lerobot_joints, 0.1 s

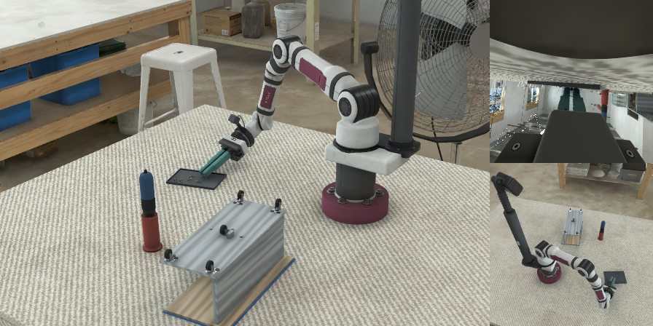R joints 110 71 87 48 86 -1, 73 -446 19, 90 -18 -39, 19 98 0, 6. Camera 1475 824 887, -71 -57 -41, -61 79 -3
{"j1.pos": 110.0, "j2.pos": 70.7, "j3.pos": 86.6, "j4.pos": 47.9, "j5.pos": 86.0, "j6.pos": -1.3, "grip.pos": 8}

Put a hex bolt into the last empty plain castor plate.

{"j1.pos": 109.3, "j2.pos": 68.3, "j3.pos": 88.0, "j4.pos": 46.8, "j5.pos": 86.3, "j6.pos": -1.2, "grip.pos": 4}
